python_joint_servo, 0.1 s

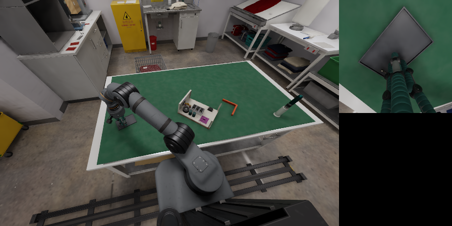R joints -26 -17 62 66 -16 60 13, 544 395 16, -1 0 -100, 24 -97 0, 16. Torso joints 708. Base. Camera 12 153 773, 58 -13 -80, -22 -98 0
arm.servo_j([-0.456, -0.304, 1.085, 1.157, -0.285, 1.053, 0.230])
arm.gripper.move(0.016)
torso.move(0.708)
base.move(0.000, 0.000, 0.000)

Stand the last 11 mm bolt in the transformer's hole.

arm.gripper.move(0.007)
